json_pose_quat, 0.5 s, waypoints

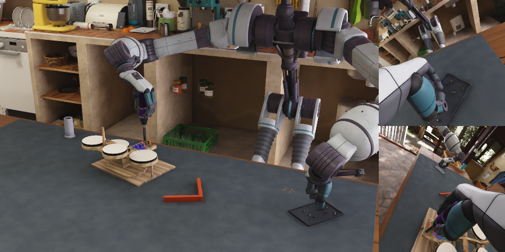R 616 -410 958, 3 4 -100, 31 95 5, 24, tips 22 36 153, 33 79 154, 9 81 154. L 731 305 789, -4 2 -100, 91 41 -3, 0, tips 24 -45 133, 27 -72 136, 9 -54 93. Base. Camera 2017 472 1547, -84 -41 -37, -44 90 0
{"right": {"position": [0.616, -0.410, 0.958], "rotation": [0.012, 0.156, 0.987, 0.025], "gripper": 0.024, "thumb": [0.022, 0.036, 0.153], "index": [0.033, 0.079, 0.154], "middle": [0.009, 0.081, 0.154]}, "left": {"position": [0.731, 0.305, 0.789], "rotation": [0.023, -0.544, -0.839, 0.001], "gripper": 0.000, "thumb": [0.024, -0.045, 0.133], "index": [0.027, -0.072, 0.136], "middle": [0.009, -0.054, 0.093]}, "base": [0.000, 0.000, 0.000]}

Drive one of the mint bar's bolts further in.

{"right": {"position": [0.616, -0.409, 0.957], "rotation": [0.008, 0.110, 0.994, 0.023], "gripper": 0.009, "thumb": [0.022, 0.057, 0.147], "index": [0.032, 0.072, 0.152], "middle": [0.009, 0.067, 0.149]}, "left": {"position": [0.730, 0.305, 0.789], "rotation": [0.023, -0.540, -0.841, 0.004], "index": [0.027, -0.072, 0.135], "middle": [0.009, -0.055, 0.092]}, "base": [0.001, 0.000, 0.000]}
